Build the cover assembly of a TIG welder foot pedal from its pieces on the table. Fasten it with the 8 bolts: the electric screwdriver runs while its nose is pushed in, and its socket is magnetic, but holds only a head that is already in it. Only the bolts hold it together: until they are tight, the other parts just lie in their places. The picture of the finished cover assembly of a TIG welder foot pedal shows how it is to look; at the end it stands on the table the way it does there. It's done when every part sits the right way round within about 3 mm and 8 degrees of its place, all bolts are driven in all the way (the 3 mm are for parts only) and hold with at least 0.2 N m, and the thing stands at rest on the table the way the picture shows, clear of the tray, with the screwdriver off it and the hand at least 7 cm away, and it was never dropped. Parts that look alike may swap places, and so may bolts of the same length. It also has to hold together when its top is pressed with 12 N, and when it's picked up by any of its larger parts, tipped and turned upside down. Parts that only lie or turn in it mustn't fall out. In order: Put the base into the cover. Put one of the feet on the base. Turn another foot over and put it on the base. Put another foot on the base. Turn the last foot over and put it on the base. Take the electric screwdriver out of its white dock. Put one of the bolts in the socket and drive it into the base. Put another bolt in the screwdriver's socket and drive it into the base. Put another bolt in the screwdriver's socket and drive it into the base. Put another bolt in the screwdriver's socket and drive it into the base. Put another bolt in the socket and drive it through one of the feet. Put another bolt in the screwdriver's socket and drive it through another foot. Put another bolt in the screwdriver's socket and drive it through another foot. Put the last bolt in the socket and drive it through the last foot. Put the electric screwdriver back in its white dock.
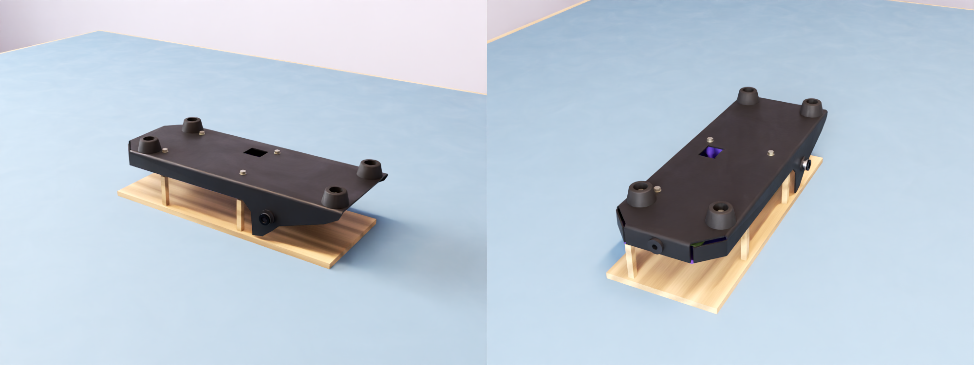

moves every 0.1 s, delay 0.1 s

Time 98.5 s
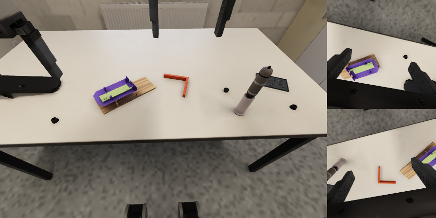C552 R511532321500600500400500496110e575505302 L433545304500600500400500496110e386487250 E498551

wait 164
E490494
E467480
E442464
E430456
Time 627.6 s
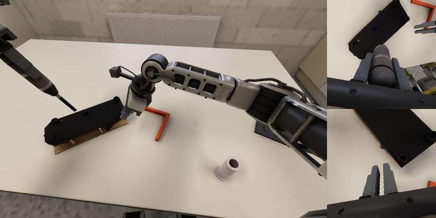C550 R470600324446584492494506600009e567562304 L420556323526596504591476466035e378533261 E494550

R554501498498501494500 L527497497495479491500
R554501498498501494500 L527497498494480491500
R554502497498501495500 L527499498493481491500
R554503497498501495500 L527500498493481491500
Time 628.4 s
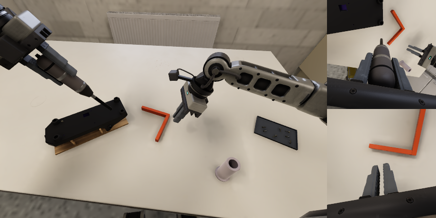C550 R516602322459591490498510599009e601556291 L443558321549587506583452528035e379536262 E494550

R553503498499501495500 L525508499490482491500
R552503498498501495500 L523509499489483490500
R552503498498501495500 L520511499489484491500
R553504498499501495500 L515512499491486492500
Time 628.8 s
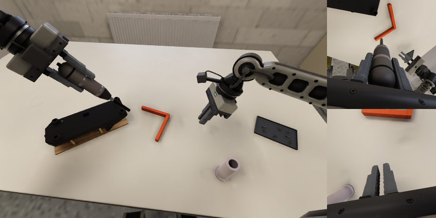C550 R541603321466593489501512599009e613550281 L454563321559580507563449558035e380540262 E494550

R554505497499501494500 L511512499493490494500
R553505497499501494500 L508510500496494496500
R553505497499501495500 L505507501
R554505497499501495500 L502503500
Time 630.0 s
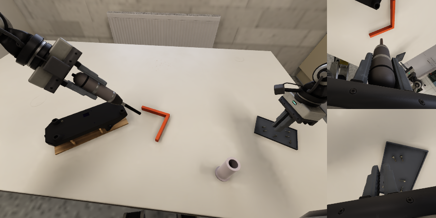C550 R610612317488598487510514598009e627536257 L457567321562578508556449565035e380542262 E494550

R546513498500502492500
R535514498499502493500
R522514499499501494500
R510514500
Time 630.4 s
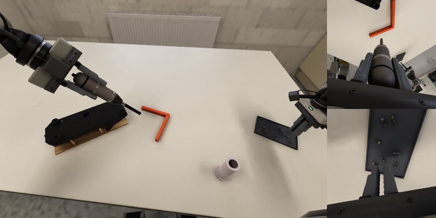C550 R623618317497599486514514598009e627537257 L457567321562578508556449565035e380542262 E494550

R503511500
R500506500
hold
hold
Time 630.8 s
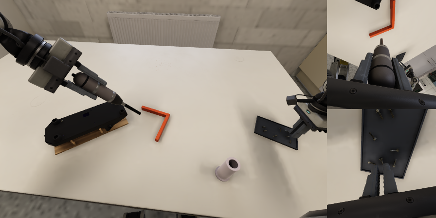C550 R623620317498599486514514598009e626538258 L457567321562578508556449565035e380542262 E494550

hold
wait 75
R500504500500501499500
R500508501500502499500
R500510500500502500500
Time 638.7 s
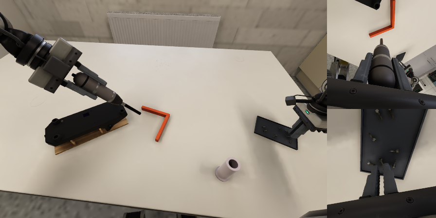C550 R623622317498599486515514598009e626539258 L457567321562578508556449565035e380542262 E494550

R501509500
R501506500
R500503500
hold
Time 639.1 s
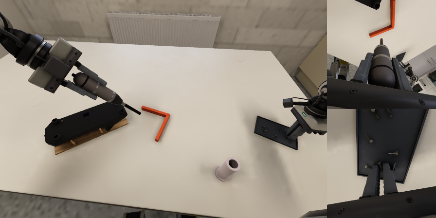C550 R623624317498599487516514598009e626540259 L457567321562578508556449565035e380542262 E494550

hold
hold
R500501499500500500497
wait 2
R500501500500500500497
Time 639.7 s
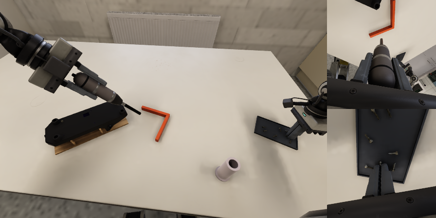C550 R623624317498599487516513598002e626540259 L457567321562578508556449565035e380542262 E494550

hold
hold
R500501500500500500505
hold
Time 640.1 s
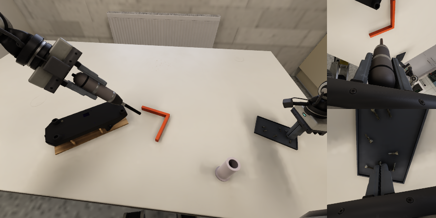C550 R623624317498599487516514598002e626540259 L457567321562578508556449565035e380542262 E494550

hold
hold
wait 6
Re500505499
hold
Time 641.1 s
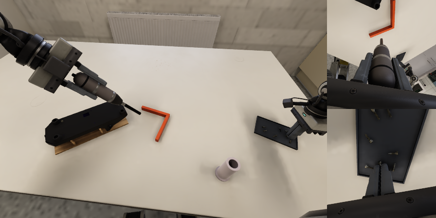C550 R623624317498599487516514598002e626540258 L457567321562578508556449565035e380542262 E494550

hold
hold
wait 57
R499497500500500500492
R499489500500500501500
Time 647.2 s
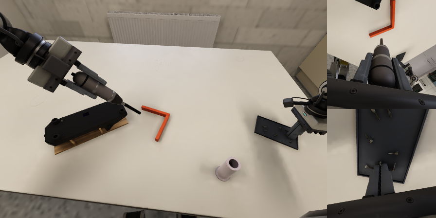C550 R623623317498599487516514598002e626540258 L457566321562578508556449565035e380542262 E494550

R493482501500499503500
R482481501500498506500
R468485502501497508500
R456488503501497509500
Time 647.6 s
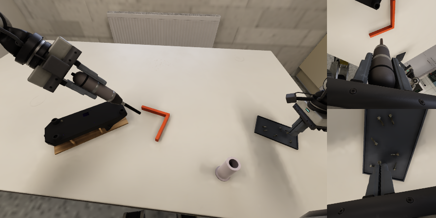C550 R618617317492599487513514598002e627538257 L457566321562578508556449565035e380542262 E494550

R449490503501497510500
R447492504501498509500
R448494504501498508500
R447495502501498508500
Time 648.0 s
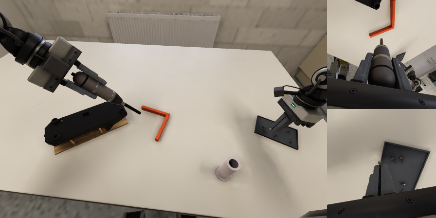C550 R594612319479597488507514599002e626540259 L457566321562578508556449565035e380542262 E494550

R447496502501498508500
R447496503501498508500
R448497503501498507500
R448497503501498507500
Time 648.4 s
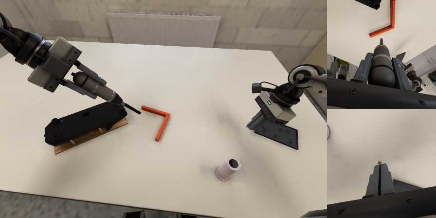C550 R574611320470595488503513599002e623546265 L457566321562578508556449565035e380542262 E494550

R448497504501498507500
R448497504502498507500
R448498503502498507500e485514519
R447498502502498507500
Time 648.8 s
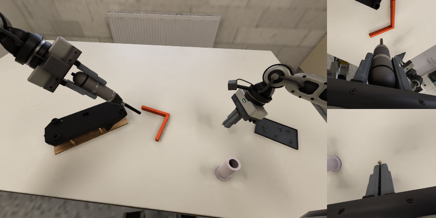C550 R549610321460591489498511599002e617553273 L457567321562578507556449565035e380542262 E494550

R447497503502498507500
R447496503501498507500
R448496503502499507500
R448496503502499508500
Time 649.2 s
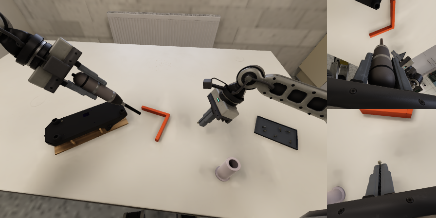C550 R529609322452587489495509599002e608560281 L457567321562578507556449565035e380542262 E494550

R448495502502498508500
R447495502502498507500 L500499500500500499500
R448494502503499507500
R449493502503499508500
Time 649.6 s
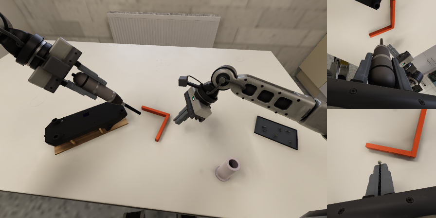C550 R503607324443581491491505600002e595567289 L457567321562578507556449565035e380542262 E494550

R453491501503498509500
R460489501503498508500
R471488501502499506500
R482488500501500504500
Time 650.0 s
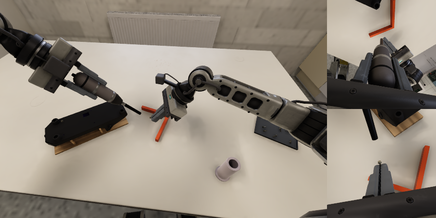C550 R486603324434575492489500599002e585570294 L457567321562578507556449565035e380542262 E494550

R491491499501500502500
hold
R500498499
hold
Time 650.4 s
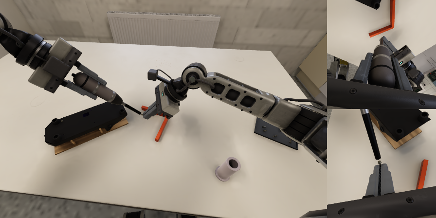C550 R484600324433574493489499599002e584570294 L457567321562578507556449565035e380542262 E494550

hold
hold
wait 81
L501500500503503500500
L502501499508509501500
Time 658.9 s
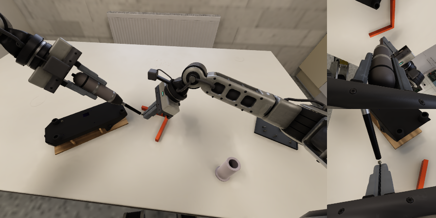C550 R484600324433574493489499599002e584570294 L457567321562578507556448565035e380542262 E494550

L503502499511514501500
L502501500513515501500
L501501500513515501500
L501501499512515501500
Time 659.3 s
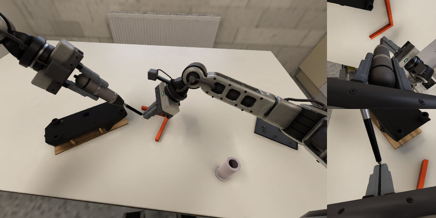C550 R484600324433574493489499599002e584570294 L458568321562578508568441543035e380544262 E494550

L501501499512516501500
L501500499513516501500
L501500499513515501500
L501500498512515501500
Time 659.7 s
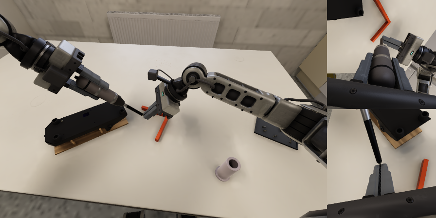C550 R484600324433574493489499599002e584570294 L458568320563577508576437514035e380545261 E494550

L500501499512515501500
L499501499512515501500
L499501500512515501500
L499501501512515501500
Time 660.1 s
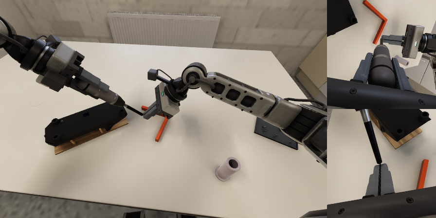C550 R484600324433574493489499599001e584570294 L458569320563577509577438486035e380546261 E494550

L500501501512516501500
L501500501513515502500
L501499500513515502500
L501500500512515501500
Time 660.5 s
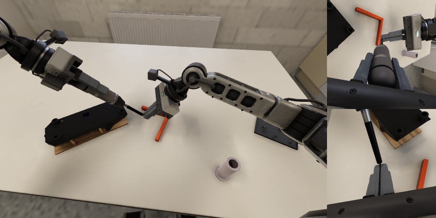C550 R484600324433574493489499599001e584570294 L458569321564577508572445458035e380547261 E494550

L500500499512515501500
L500501499513515501500
L500500499513515501500
L500500500512515501500
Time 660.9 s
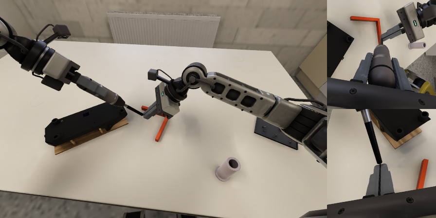C550 R484600324433574493489499599001e584570294 L458569320564576509560456433035e380548261 E494550

L500500500512515502500
L500501500512515502500
L500501500510512501500
hold
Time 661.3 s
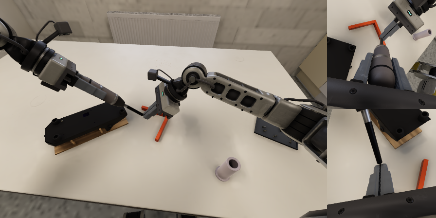C550 R484600324433574493488499599000e584570294 L458570320564576508545471415035e381549261 E494550

R500502500
R500500500 L500499500500500500500
hold
hold
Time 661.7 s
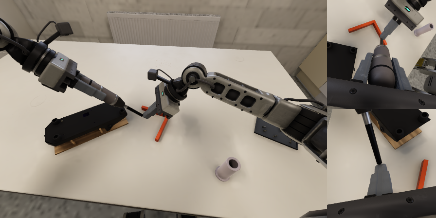C550 R484600324433574493489499599000e584570294 L458570320564577508542473413035e381549261 E494550

hold
hold
hold
hold
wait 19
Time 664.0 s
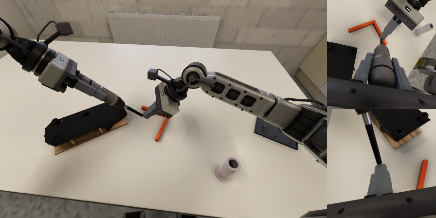C550 R484600324433574493489499599000e584570294 L458570321564576508542473413035e381549261 E494550

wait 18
L498497499
L495493499
L493490499
L493490499
L494492499
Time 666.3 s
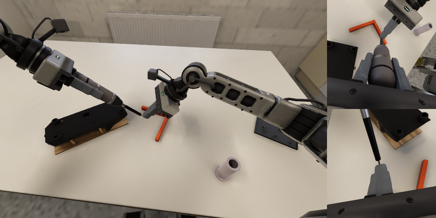C550 R484600324433574493489499599000e584570294 L456567320564576508542473413035e380547260 E494550

hold
hold
hold
hold
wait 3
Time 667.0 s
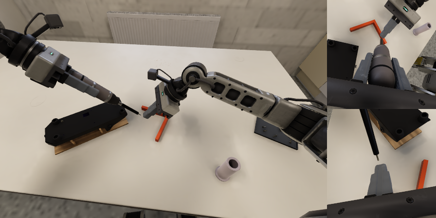C550 R484600324433574493489499599000e584570294 L455566320564576508542473413035e380547260 E494550

hold
hold
hold
hold
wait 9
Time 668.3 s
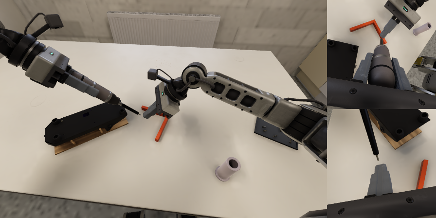C550 R484600324433574493489499599000e584570294 L455566320564576508542473413035e380547260 E494550

hold
hold
hold
hold
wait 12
